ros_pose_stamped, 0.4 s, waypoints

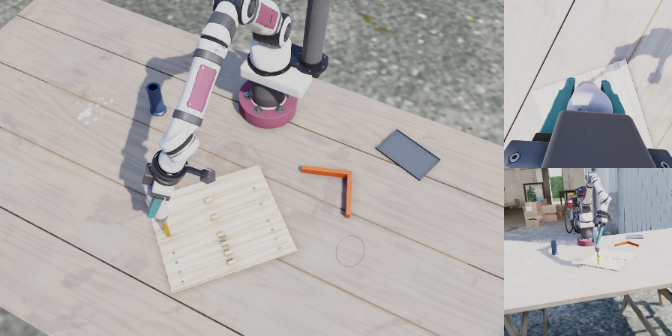R 493 -39 160, 14 -31 -94, -92 -39 -1, 36. Camera 862 392 1091, -49 -25 -83, -46 89 0
pose: {position: {x: 0.4926, y: -0.0392, z: 0.1605}, orientation: {x: 0.822, y: -0.542, z: 0.149, w: 0.093}}
gripper: {position: 0.0357}

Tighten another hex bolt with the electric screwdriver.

pose: {position: {x: 0.4922, y: -0.0400, z: 0.1560}, orientation: {x: 0.822, y: -0.542, z: 0.146, w: 0.096}}
gripper: {position: 0.0258}
